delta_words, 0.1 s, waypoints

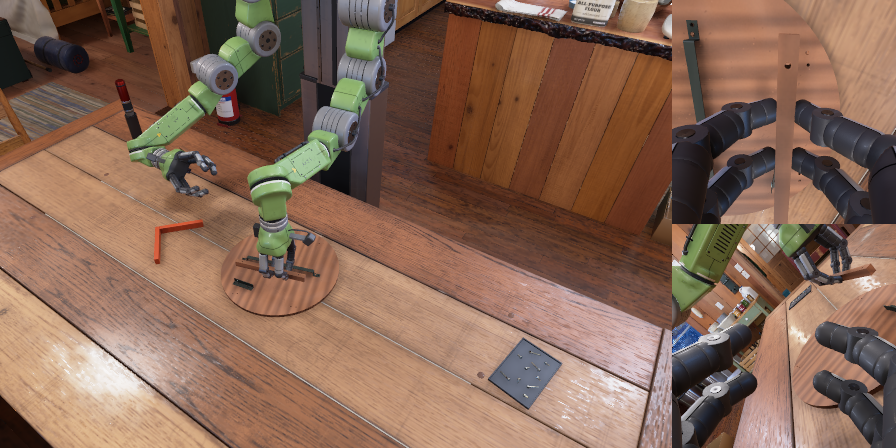R -355 779 1026, 82 0 -57, -42 69 -60, 40, tips 18 -28 146, 18 28 146, -18 28 146, -18 -27 146. L -136 845 761, -1 100 0, -27 0 -96, 5, tips 18 11 146, 18 -10 146, -18 -10 146, -18 10 146. Base. Camera 1710, 0 68 74, 100 0 0

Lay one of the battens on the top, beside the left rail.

R near 1 tipnear 1t500500500i500500500m500500500r500500500 L left 3 down 10 near 1 tipaway 0 close 5t500484492i500526486m500526485r500475486 B500499500
